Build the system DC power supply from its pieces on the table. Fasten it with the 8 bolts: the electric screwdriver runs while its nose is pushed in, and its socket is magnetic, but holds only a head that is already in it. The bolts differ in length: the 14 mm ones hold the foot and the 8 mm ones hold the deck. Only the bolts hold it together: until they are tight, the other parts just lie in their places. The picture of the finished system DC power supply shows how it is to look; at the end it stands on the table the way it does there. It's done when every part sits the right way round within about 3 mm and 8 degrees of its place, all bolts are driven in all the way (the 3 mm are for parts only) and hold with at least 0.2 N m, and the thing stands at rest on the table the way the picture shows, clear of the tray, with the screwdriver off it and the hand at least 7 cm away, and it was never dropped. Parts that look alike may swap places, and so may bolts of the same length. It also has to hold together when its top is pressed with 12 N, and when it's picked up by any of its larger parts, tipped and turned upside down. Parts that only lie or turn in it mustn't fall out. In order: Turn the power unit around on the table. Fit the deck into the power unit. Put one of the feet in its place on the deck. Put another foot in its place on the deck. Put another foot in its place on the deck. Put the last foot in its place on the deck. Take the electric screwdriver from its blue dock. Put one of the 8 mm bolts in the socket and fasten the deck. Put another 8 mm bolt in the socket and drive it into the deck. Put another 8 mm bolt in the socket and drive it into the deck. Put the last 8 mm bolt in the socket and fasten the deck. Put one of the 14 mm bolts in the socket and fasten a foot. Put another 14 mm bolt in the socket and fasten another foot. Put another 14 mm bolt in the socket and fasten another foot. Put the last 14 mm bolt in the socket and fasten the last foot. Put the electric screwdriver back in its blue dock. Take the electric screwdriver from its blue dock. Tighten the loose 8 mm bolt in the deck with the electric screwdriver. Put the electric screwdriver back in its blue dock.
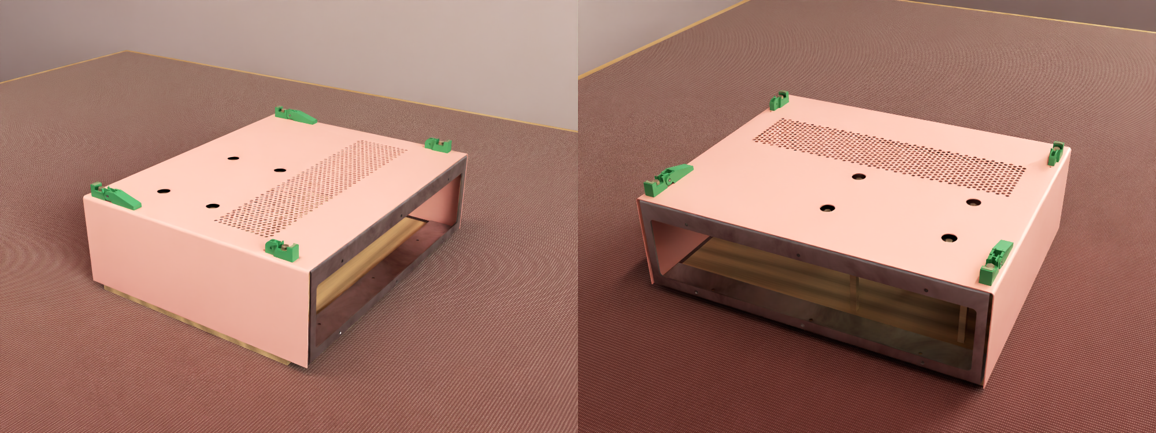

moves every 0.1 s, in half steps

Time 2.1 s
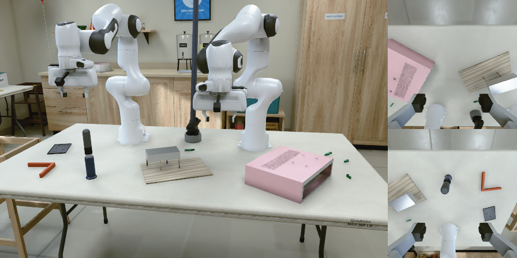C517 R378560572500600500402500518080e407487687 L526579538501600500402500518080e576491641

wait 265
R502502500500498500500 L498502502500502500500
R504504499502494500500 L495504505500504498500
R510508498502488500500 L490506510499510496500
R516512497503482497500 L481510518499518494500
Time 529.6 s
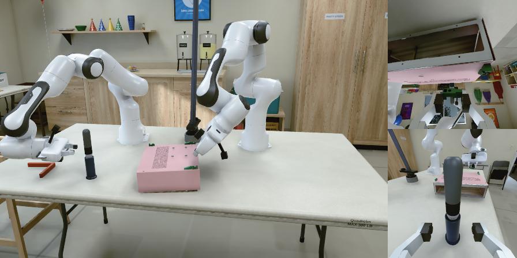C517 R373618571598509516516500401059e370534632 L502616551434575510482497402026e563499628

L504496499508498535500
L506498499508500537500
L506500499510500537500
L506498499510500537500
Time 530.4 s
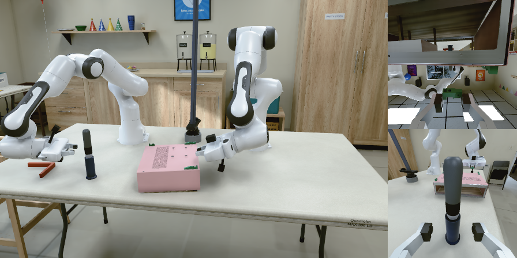C517 R373618571598509516516500401059e370534632 L504615550406530514485499401026e568505615

L506506499507500533500
L502512500508500527500
L494520501506500517500e491532469
L484528503502502510500
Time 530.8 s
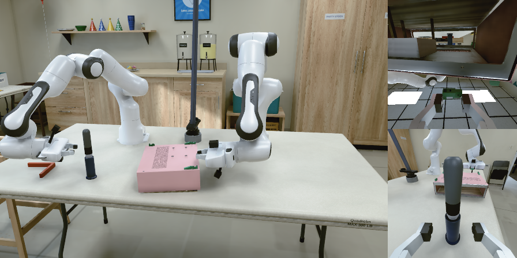C517 R373618571598509516516500401059e370534632 L504617550402511515485500401026e568512607

L482524504501502504500
L490518502
L494508501
L498504500
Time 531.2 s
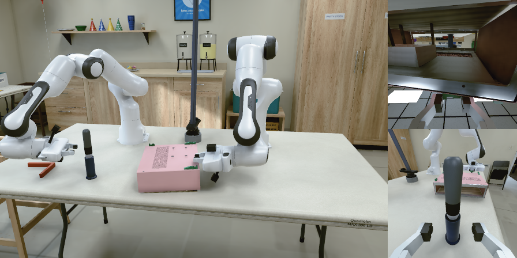C517 R373618571598509516516500401059e370534632 L501621550402509515485500401026e567515605

hold
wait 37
L500506500
L500512500
L500514500
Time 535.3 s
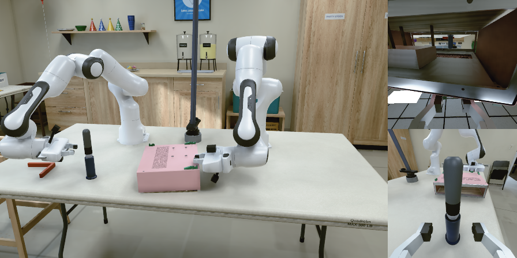C517 R373618571598509516516500401059e370534632 L501622550402509516484500401026e566516604

L500510500
L500506500
L500504500500500500516
hold
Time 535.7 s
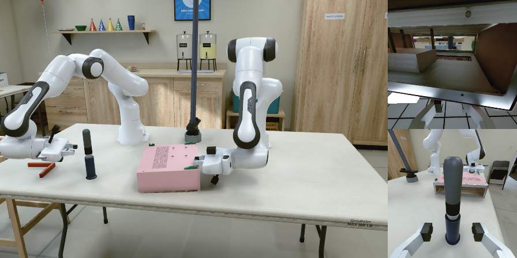C517 R373618571598509516516500401059e370534632 L501624550402509515484500401026e566517603

hold
hold
L500498500
L498488500
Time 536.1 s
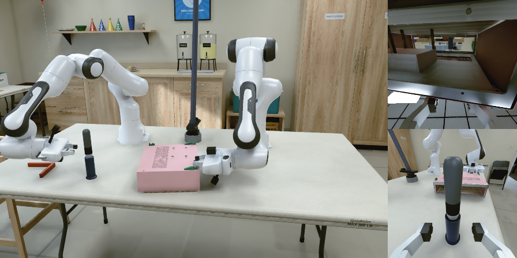C517 R373618571598509516516500401059e370534632 L501624550402509516484500401042e566517603

L498474500498500500500
L500464500491504498500
L500462500485508495503
L498470500476514495500
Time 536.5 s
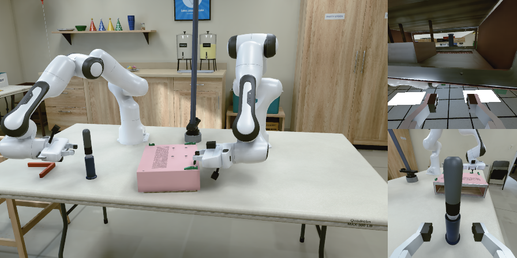C517 R373618571598509516516500401059e370534632 L501619550402510517483496402042e567512607

L498486502470518494495
L500496502468518495500
L500496502469518497494
L500500502469520497500
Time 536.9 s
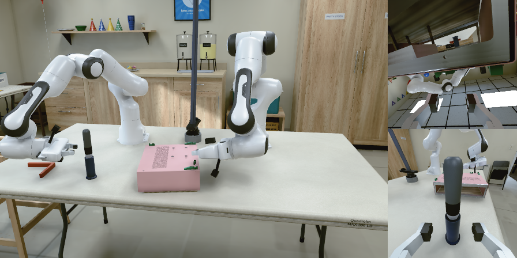C517 R373618571598509516516500401059e370534632 L501615551406520527469473409039e567511609

L500500502469520497500
L500500502471520496500
L500500502471522496500
L500500502471522498500
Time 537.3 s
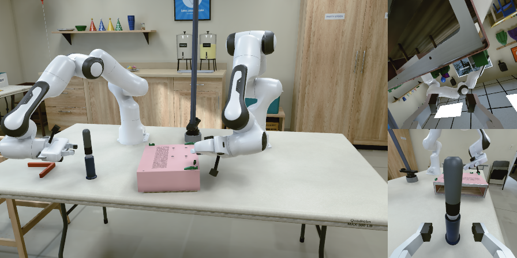C517 R373618571598509516516500401059e370534632 L501616551411529536454454424039e566510610

L500500500469522498497
L500502500469522498500
L498500500471522500506
L500500502471522500500
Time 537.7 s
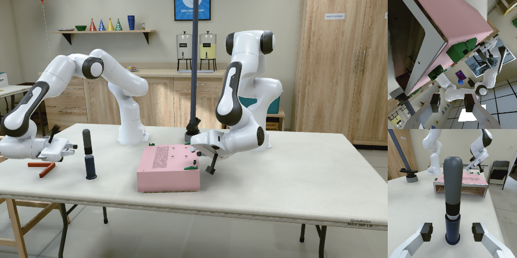C517 R373618571598509516516500401059e370534632 L501616551417537542444440442035e565510611

L500500502472524502500
L500500500472524502500
L500502502474524502500
L498500502474524502503
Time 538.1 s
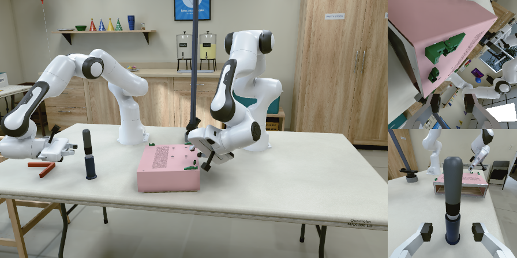C517 R373618571598509516516500401059e370534632 L502616552425546547437429470035e564509611

L498500502474524502497
L500500500474526504500e487498507
L502502500474526504493
L500504502474526504500
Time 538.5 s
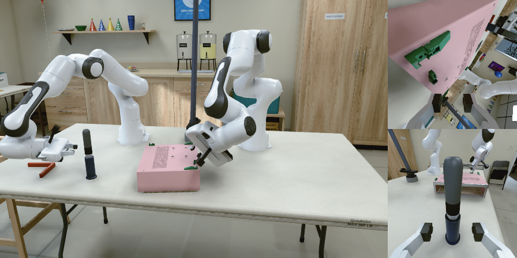C517 R373618571598509516516500401059e370534632 L502616552432554551435424494031e562509613

L500502500474526504500
L500500500476526503500
L500502500476528503500
L498502502477528505500
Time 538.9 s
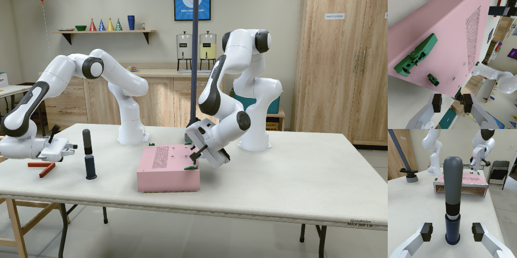C517 R373618571598509516516500401059e370534632 L502616552442563553440424525031e561509614

L498502502477528505497
L500502500478528505500
L500502500478528505496
L502502500478528505500
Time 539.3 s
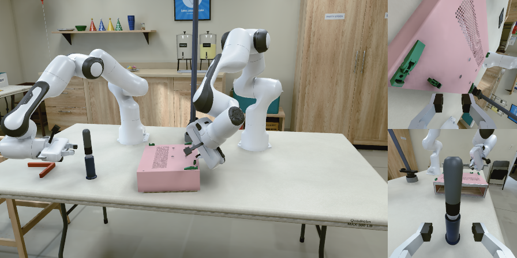C517 R373618571598509516516500401059e370534632 L502617552451569553452428550027e560508615

L500500500478530505500
L500502500478530505500
L500502500479530507500
L502502502481530506500
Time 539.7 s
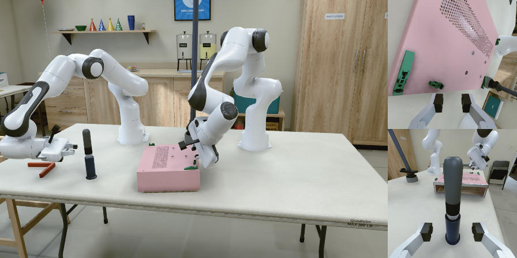C517 R373618571598509516516500401059e370534632 L502617552459576551469436570027e560508616

L502502502481530506503
L500502500481530506500
L500502500480530504497
L500502500480532504500
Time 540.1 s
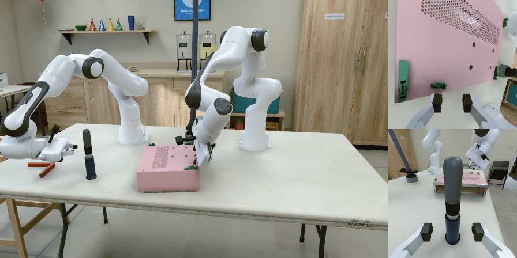C517 R373618571598509516516500401059e370534632 L502618552466581549487445582030e559507617

L500502500483532506500
L502502500483532506500
L500500502482532504500
L498500502482532504500
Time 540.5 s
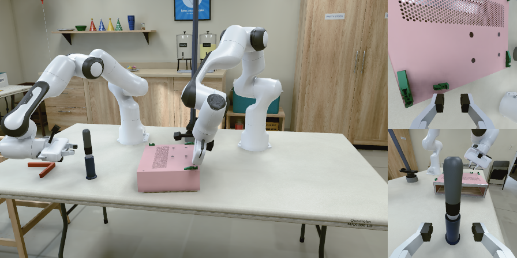C517 R373618571598509516516500401059e370534632 L503618552474586545511457589024e559506619

L500502500483532506500
L502502500485532505500
L500502498484532503500
L500502500484532503500
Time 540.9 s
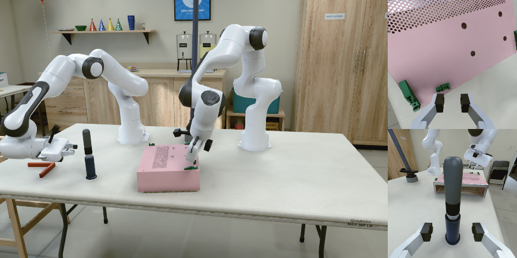C517 R373618571598509516516500401059e370534632 L503618552481590539535469588024e559505620

L500502500484532503500
L500502500487534505500
L500502500487534505500
L502502498484532503500
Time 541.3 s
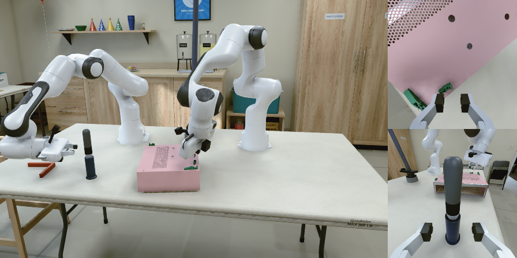C517 R373618571598509516516500401059e370534632 L503619552488594532560481578024e559504621

L500500500486534503500e494494511
L498502500486534503500
L500502498486534503500
L500502498486534503500
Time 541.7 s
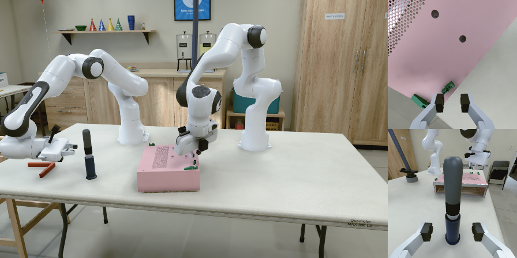C517 R373618571598509516516500401059e370534632 L503619552493597525579490561024e558503623

L498502500488534503500
L500502500488534501500
L500502498488534501500
L500504500488534503500
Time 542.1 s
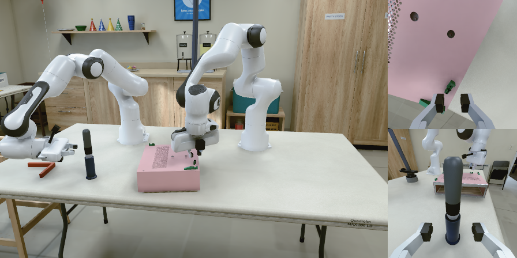C517 R373618571598509516516500401059e370534632 L502620552497598517592496539024e559502625

L500504500488534503500
L500502500488534501500
L500502500488534501500
L500504500488534501500
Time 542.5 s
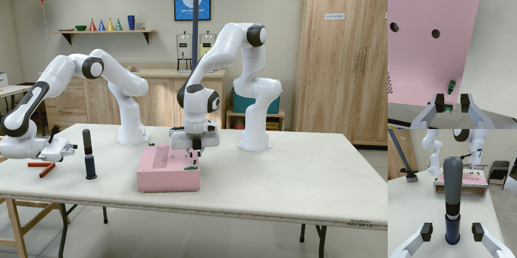C517 R373618571598509516516500401059e370534632 L502620552499599510599499517024e559501626

L500504498490534500500
L498504498490530500500
L500502498492526500500
L500500500494518499500
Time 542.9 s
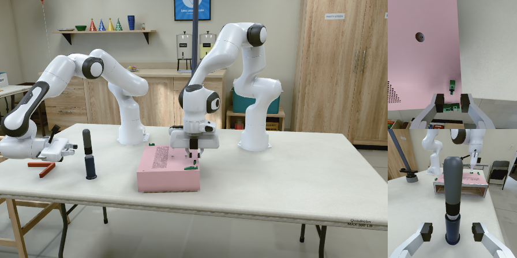C517 R373618571598509516516500401059e370534632 L502621551500600502599500490024e559501626

L500502500496510499500
L500502500
hold
hold
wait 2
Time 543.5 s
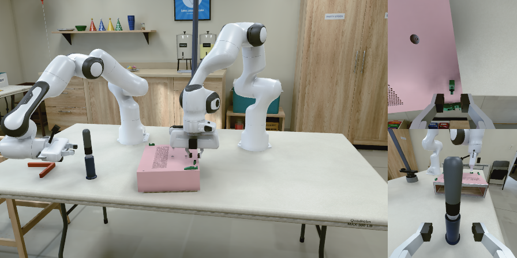C517 R373618571598509516516500401059e370534632 L502621551501600500599499485024e559501627

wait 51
L500504500
L498512500500502500500
L498520500
L498522500
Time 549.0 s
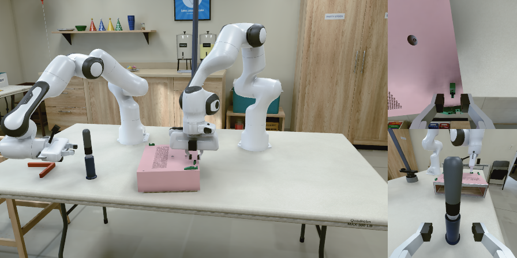C517 R373618571598509516516500401059e370534632 L502624551501600500599499484024e559502625

L500520500
L500514500
L502510500
hold
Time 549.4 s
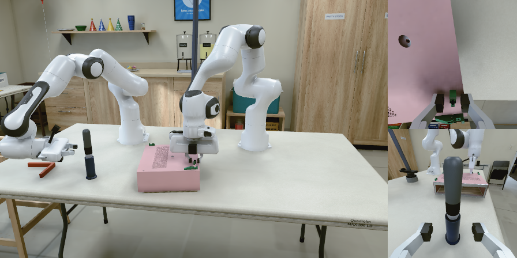C517 R373618571598509516516500401059e370534632 L502627551501600500599499484024e558503624

L500502500
L500500500500500500476
hold
hold
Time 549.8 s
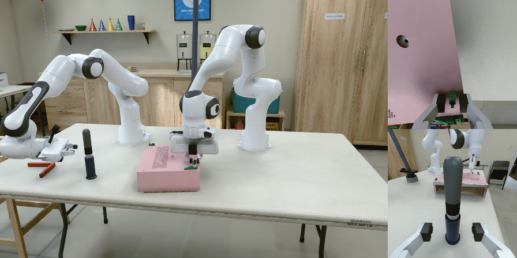C517 R373618571598509516516500401059e370534632 L502627551501600500599499484020e557503624

hold
hold
L500492500
L500480500
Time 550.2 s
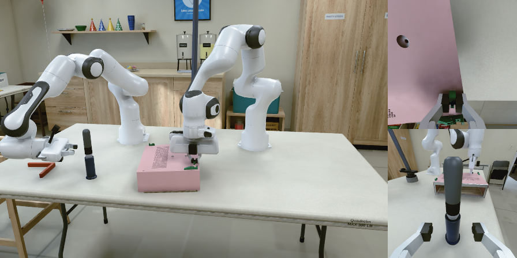C517 R373618571598509516516500401059e370534632 L502627551501600500599499484008e558503624

L493474497500494502500
L482480494500482500500
L472488492500472500500
L465494489500468500500e475512499
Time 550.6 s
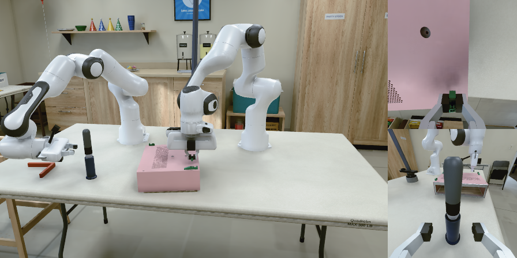C517 R373618571598509516516500401059e370534632 L499622550500600500600500497008e557502625

L463498488500466500500
L463498488500464500500
L463498488500464500500
L461498488500464500500
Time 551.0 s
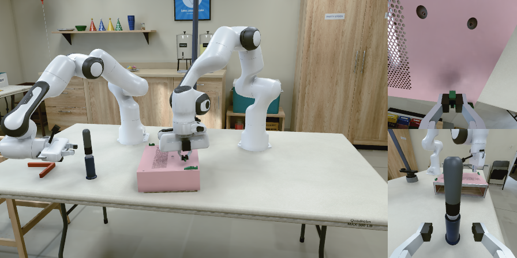C517 R373618571598509516516500401059e370534632 L491622547500600501597499524008e552506624

L461498490500464500500
L463498488498464500500
L463498488498464500500
L461498488498464500500
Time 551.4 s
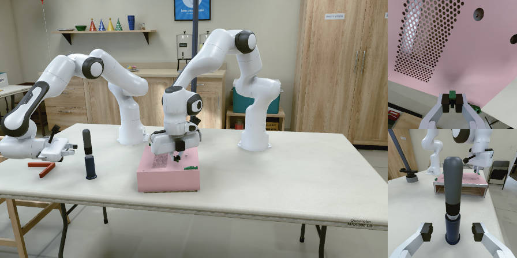C517 R373618571598509516516500401059e370534632 L482621545501600500586499550008e547509623

L463498488500464500500
L465500487500464500500
L465500487500464500500
L461498490498464500500
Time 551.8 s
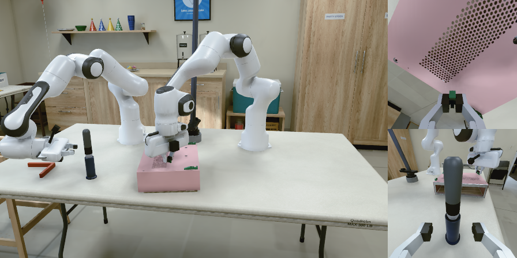C517 R373618571598509516516500401059e370534632 L474621542501600501569499572008e542514622

L461496490498464500500
L463498490500464500500
L463498488500464500500
L463498490498464500500
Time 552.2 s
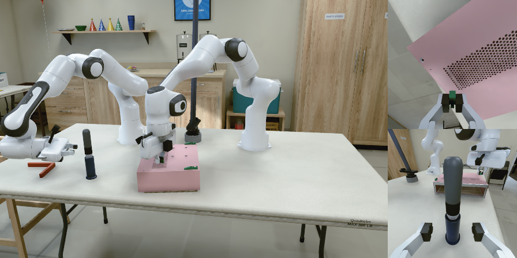C517 R373618571598509516516500401059e370534632 L466621540501600501546499589008e537519621

L463498490498464500500
L463500488500464500500e474530502
L461500490500464500500
L463500490498464500500
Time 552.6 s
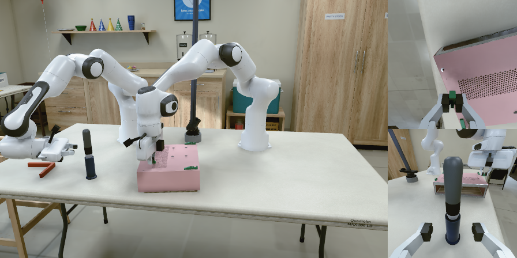C517 R373618571598509516516500401059e370534632 L459620538501600501523499597008e532525620

L467500489498468500500
L472504492500474500500
L478508494500482500500
L491516496
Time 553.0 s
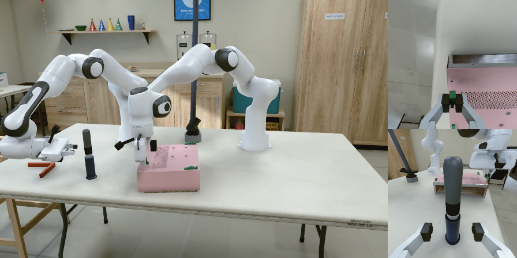C517 R373618571598509516516500401059e370534632 L452621536501600500500500600008e528531619

L498516498
hold
hold
L500500500500498500500
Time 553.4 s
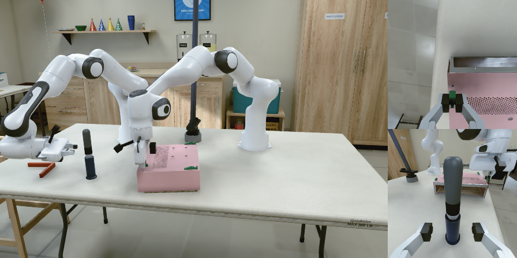C517 R373618571598509516516500401059e370534632 L451623535501600500498500600008e528532619

L500500500
hold
hold
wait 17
L498506500500500502500
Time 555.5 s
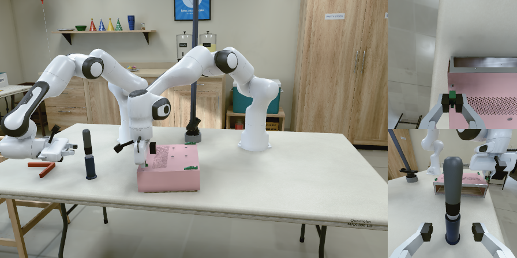C517 R373618571598509516516500401059e370534632 L451623535501600500497500600008e528532619

L498512500498500502500
L500518502498500502500
L498518502499500504500
L498514500
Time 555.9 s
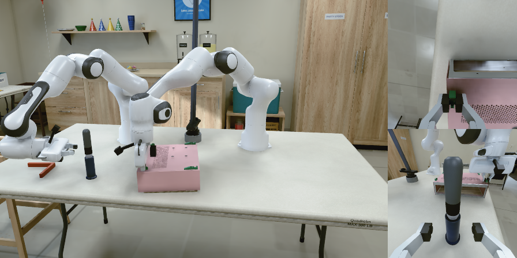C517 R373618571598509516516500401059e370534632 L451627536498600499497501600008e528533619

L500508500
L500504500
L500504500500500500515
L500502500500500500511
